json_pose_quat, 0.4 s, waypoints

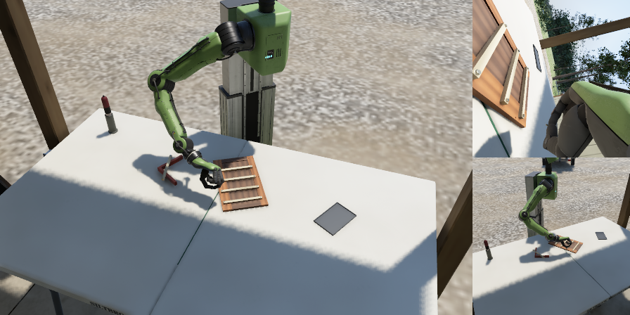R 373 -379 78, 70 -20 -69, 53 79 31, 0, tips 18 40 106, 20 52 108, 6 44 68, -10 41 61. Base. Camera 1428 -745 1197, -70 31 -65, 41 91 -1
{"arm": {"position": [0.373, -0.379, 0.078], "rotation": [0.393, 0.320, 0.861, 0.032], "gripper": 0.000, "thumb": [0.018, 0.040, 0.106], "index": [0.020, 0.052, 0.108], "middle": [0.006, 0.044, 0.068], "ring": [-0.010, 0.041, 0.061]}, "base": [0.000, 0.000, 0.000]}

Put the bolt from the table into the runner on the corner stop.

{"arm": {"position": [0.337, -0.411, 0.071], "rotation": [0.419, 0.206, 0.884, 0.003], "thumb": [0.018, 0.041, 0.105], "index": [0.019, 0.051, 0.107], "middle": [0.006, 0.044, 0.069]}}
